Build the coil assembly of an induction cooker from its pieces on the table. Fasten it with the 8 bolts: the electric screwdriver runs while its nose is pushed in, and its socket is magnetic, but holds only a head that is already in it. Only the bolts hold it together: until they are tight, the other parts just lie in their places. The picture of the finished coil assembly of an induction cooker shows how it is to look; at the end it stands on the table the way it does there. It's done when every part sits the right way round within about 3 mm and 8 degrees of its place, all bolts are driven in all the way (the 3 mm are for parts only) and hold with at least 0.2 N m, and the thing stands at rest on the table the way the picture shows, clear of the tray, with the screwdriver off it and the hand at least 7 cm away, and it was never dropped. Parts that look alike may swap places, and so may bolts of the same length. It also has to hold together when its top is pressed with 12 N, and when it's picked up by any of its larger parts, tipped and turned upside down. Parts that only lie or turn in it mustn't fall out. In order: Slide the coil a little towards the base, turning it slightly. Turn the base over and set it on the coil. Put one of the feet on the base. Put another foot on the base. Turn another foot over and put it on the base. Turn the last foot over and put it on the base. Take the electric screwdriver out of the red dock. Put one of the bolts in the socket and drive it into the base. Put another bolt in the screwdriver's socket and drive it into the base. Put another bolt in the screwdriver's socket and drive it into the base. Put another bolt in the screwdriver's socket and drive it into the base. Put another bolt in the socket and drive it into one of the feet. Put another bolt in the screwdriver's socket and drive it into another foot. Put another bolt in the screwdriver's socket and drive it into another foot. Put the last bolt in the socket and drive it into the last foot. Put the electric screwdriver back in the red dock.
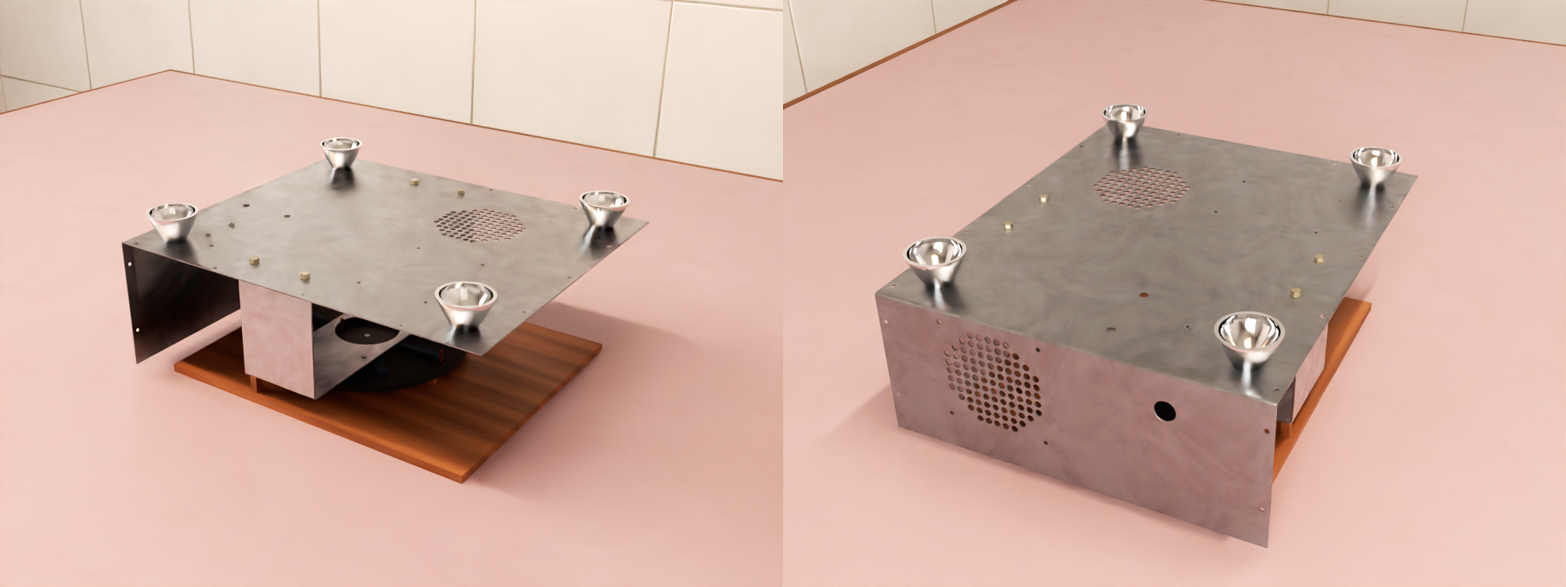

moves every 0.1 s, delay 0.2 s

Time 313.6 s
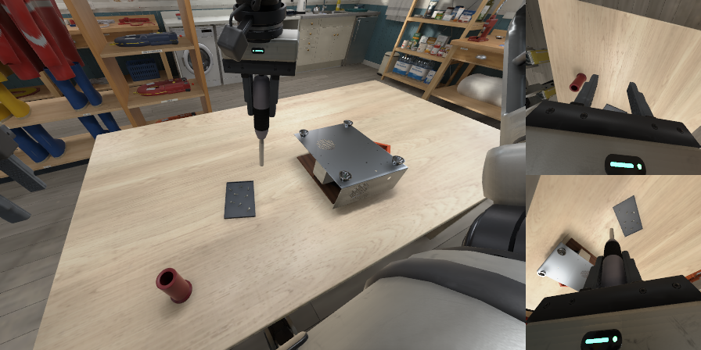C545 R498542343501599513401499515031e568488320 L406558298500600500463500593053e378517233 E473545

R501499501
hold
hold
hold
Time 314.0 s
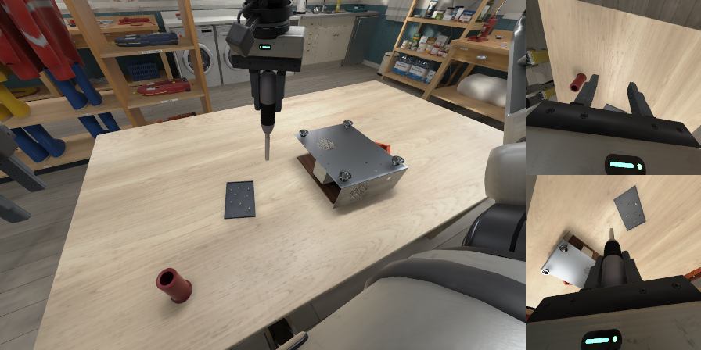C545 R500542346503599513402500519031e569487320 L406558298500600500463500593053e378517233 E473545

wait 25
R501499500 L501500501 B496500495
R506499500500502500500 L504500505500502500500 B486500484
R515499499500504501500 L510499510500504500500 B473501469
R524498498500505501500 L516498514500505500500 B460502456
